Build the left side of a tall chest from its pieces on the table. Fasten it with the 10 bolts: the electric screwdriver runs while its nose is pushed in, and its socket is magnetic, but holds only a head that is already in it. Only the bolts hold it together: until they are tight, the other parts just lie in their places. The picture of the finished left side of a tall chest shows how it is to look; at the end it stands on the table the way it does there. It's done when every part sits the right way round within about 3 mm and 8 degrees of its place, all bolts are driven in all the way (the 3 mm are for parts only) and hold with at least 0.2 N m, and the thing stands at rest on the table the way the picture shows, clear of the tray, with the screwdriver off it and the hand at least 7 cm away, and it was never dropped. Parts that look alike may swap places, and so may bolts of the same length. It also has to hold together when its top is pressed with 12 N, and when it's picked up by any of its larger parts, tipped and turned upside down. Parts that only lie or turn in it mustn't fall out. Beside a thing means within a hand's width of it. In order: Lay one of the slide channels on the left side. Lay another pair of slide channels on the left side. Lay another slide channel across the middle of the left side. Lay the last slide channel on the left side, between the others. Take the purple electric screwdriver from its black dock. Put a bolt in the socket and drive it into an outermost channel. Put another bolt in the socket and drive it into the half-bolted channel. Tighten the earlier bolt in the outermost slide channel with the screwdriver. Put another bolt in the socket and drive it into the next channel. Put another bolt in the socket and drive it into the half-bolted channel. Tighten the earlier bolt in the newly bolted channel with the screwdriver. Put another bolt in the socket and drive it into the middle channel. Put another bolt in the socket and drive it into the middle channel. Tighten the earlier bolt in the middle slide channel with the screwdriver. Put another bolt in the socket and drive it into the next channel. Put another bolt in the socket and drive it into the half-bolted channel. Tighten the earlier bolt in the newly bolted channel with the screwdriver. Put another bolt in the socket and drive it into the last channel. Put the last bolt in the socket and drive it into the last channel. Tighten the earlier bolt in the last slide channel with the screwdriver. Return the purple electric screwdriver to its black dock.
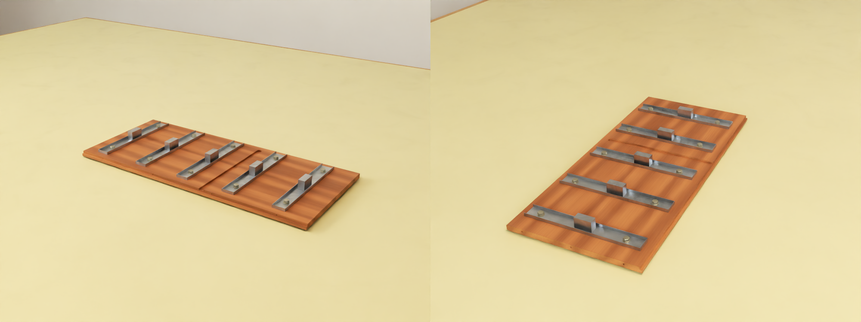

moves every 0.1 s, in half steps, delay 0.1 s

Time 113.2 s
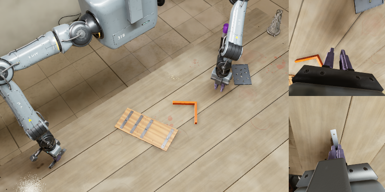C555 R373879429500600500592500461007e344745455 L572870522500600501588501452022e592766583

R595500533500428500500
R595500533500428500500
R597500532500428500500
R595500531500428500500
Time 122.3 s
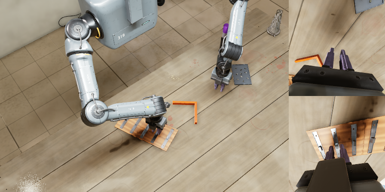C555 R488881467501600500412500547022e430784432 L572870522500600501588501452022e592765583

R500464500
R500480500e507482492
hold
hold
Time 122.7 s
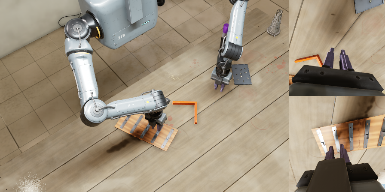C555 R488876467500600500412500547022e431780430 L572870522500600501588501452022e592766583

hold
hold
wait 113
B498504500
B496511500
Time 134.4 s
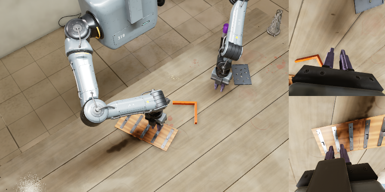C555 R488876467500600500412500547022e431780430 L572870522500600501588501452022e592766584

B493519500
B489526500
B486533500
B484540500
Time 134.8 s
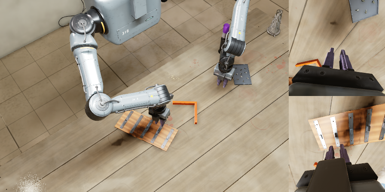C555 R495876480500600500412500547022e437780441 L579870534500600501588501452022e598766594

B482546500
B479551500
B477555500
B476558500
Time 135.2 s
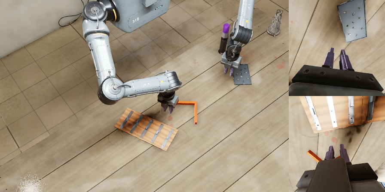C555 R507876499500600500412500547022e449780462 L590870554500600501588501452022e611766615

B476561500
B475563500
B475563500
B475562500
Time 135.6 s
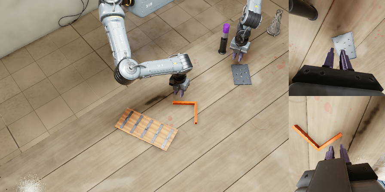C555 R522876525500600500412500547022e465780488 L605870580500600501588501452022e626766641

B475560500
B476557500
B478554500
B480550500
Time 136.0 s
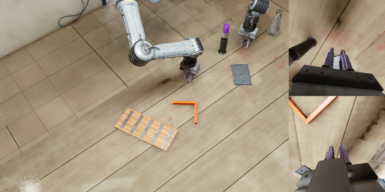C555 R536876550500600500412500547022e479780512 L620870604500600501588501452022e640766666

B482545500
B485538500
B487531500
B490524500
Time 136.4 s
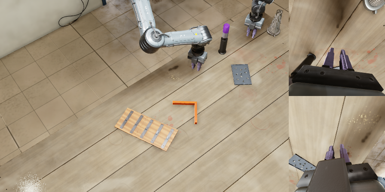C555 R547876567500600500412500547022e489780529 L630870622500600501588501452022e650766682

B493517500
B496510500
hold
hold
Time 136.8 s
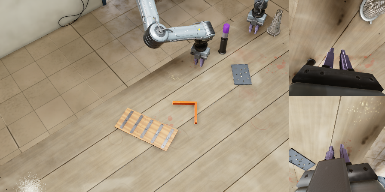C555 R549876571500600500412500547022e491780533 L632870625500600501588501452022e652766687

hold
hold
hold
hold
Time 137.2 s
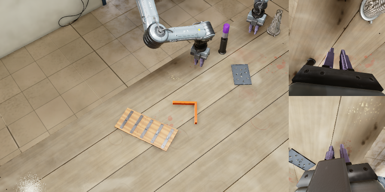C555 R549876570500600500412500547022e491780533 L632870625500600501588501452022e652766687

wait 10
R500498500
R500490500
R502476501500502500500e509476492
R505458504500512500500e521452487
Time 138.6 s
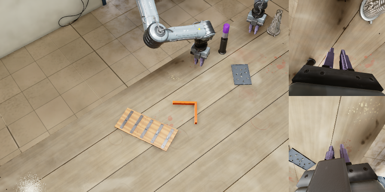C555 R549874571500600500412500547022e492778532 L632870625500600501588501452022e652766687

R510444509500524500538e529438486
R516450517500544500500e542438494
R522462523502564501500e549446502
R529466530502580501500e551456509
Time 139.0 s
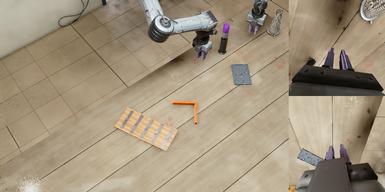C555 R553863574501600500432501573022e500765531 L632870625500600501588501452022e652766687

R530468532501588502500e552464514
R534470533501592502500e553464518
R534468533500594500500e552460520
R534468533500594500500e544472520
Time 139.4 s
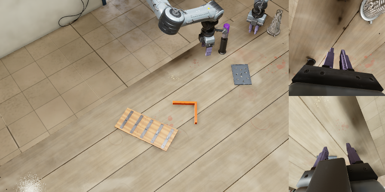C555 R560856581500600500496500600060e512756534 L632870625500600501588501452022e652766687

R531468535500592500500e541474523
R533468535500592500500e542470525
R534470533500592500500e542468527
R529470534502594501500e540466527 Le501506502
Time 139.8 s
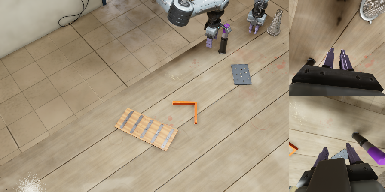C555 R568849589500600500562500578060e521750540 L632870625500600501588501452022e652765686

R534468533500594500500e537470528
R531470535501592502500e537470530 Le501506502
R536466534502592501500e534466531
R532468533500594500500e532470533 Le501506502
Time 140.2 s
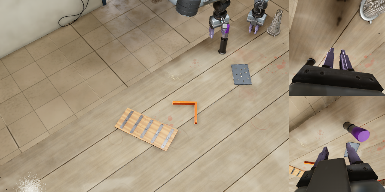C555 R577840597500600501600500509060e530743546 L632869625500600501588501452022e652765687

R534466533500594500500e533458537
R532470533499592502500e529470536
R534466531500592500500e527468535
R530472532502588501500
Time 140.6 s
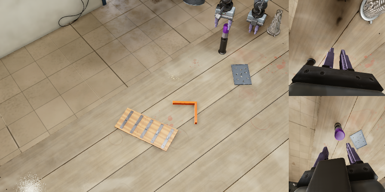C555 R583834603500600500586500448060e536735554 L632870625500600501588501452022e652766687

R529474530500580500500e520480531
R520492523500564500500e518484529
R514504515500544500500
R510516507500524500500
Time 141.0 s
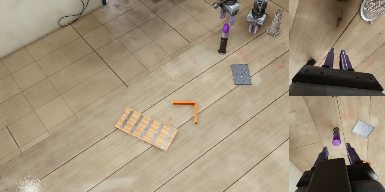C555 R588832608500600500549500413060e540733560 L632870625500600501588501452022e652765687

R503522505500508500500
R499514502500502500500
hold
hold
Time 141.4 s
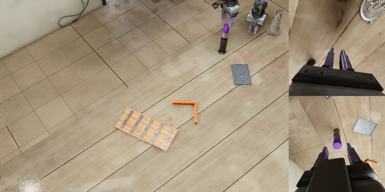C555 R588835608500600500547500412060e541736560 L632870625500600501588501452022e652765687

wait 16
R500506500
R498518499
R498534499
R501552498
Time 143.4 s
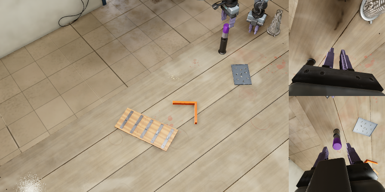C555 R588837608500600500547500412060e542738560 L632870625500600501588501452022e652765687

R502560501
R499562502
R498552499e505526506
R501536498 Le502502501
